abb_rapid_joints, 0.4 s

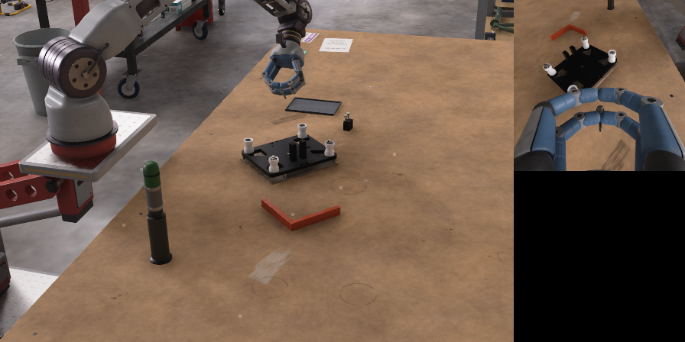R joints -56 56 75 -28 92 -111, 691 375 125, 5 -76 -64, -100 1 -9, 0, tips 18 -8 130, 18 5 129, -18 7 130, -18 -6 130. Torso joints 380. Base. Camera 1271 -1524 928, -29 84 -46, 95 31 -4
MoveAbsJ [-55.8,56.1,74.9,-28.0,92.1,-111.3], vmax, fine, tool0;
g_MoveTo 0.0;
Set_thumb [18.4,-7.5,129.5];
Set_index [18.4,4.8,129.3];
Set_middle [-18.4,7.4,129.5];
Set_ring [-18.4,-5.5,129.6];
Set_torso [380.0];
Set_base [0.0,0.0,0.0];

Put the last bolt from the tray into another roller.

MoveAbsJ [-54.6,57.9,81.0,-33.6,102.2,-110.5], vmax, fine, tool0;
Set_thumb [18.4,-5.5,128.3];
Set_index [18.4,1.2,127.2];
Set_middle [-18.4,3.7,127.5];
Set_ring [-18.4,-2.3,127.6];
